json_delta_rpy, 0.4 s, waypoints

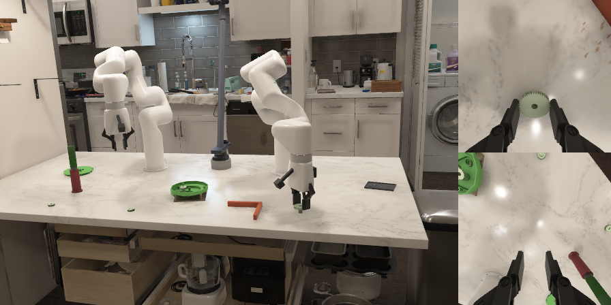R 440 -298 219, 0 1 -100, 64 -77 0, 33. L 544 462 44, 0 0 -100, -74 -68 1, 46. Camera 2055 645 603, -93 -27 -24, -27 96 -5

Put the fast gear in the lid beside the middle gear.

{"right": {"position": {"x": 2.0, "y": 2.9, "z": 1.0}, "rotation": {"roll": 0.5, "pitch": 0.0, "yaw": -1.5}}, "left": {"position": {"x": 0.0, "y": 0.0, "z": 3.0}, "grip": 0.42}}
